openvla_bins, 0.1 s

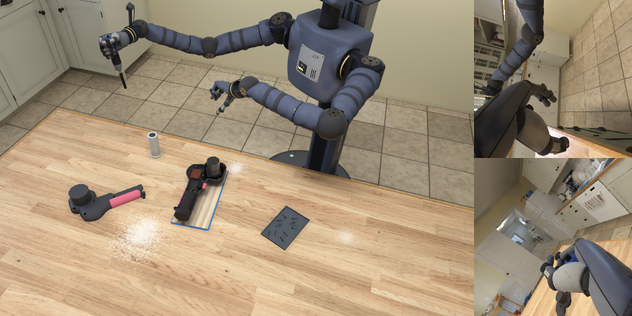R -471 -390 1332, 13 70 -71, -99 9 -10, 0, tips 37 64 102, 20 40 69, 5 37 69, -10 34 68, -23 32 68. L -78 -209 1427, -57 58 59, 22 79 -57, 64, tips 15 -7 124, 24 -86 125, 6 -86 126, -10 -40 66, -21 -39 60. Base. Camera 1016, 0 -71 -70

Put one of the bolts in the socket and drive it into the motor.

130 137 119 128 125 125 0 128 128 128 129 128 128 128 128 128 128 128 128 128 128 128 131 133 123 128 125 125 170 128 128 128 128 128 128 128 128 128 128 128 128 128 128 128 143 128 136
